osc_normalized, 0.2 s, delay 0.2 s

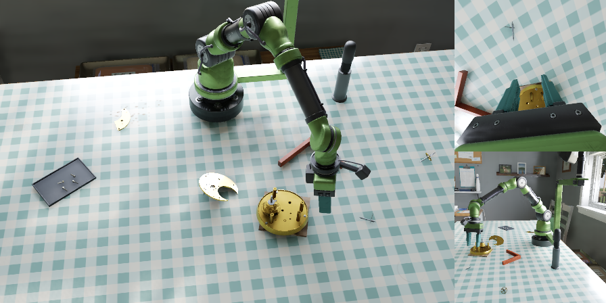R 466 229 852, 7 12 -99, 95 -30 3, 45. Camera 1229 -98 1974, -64 7 -76, 11 99 0

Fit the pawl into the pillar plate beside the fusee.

[0.009, 0.252, -0.024, 0.067, -0.015, -0.097, 0.05]
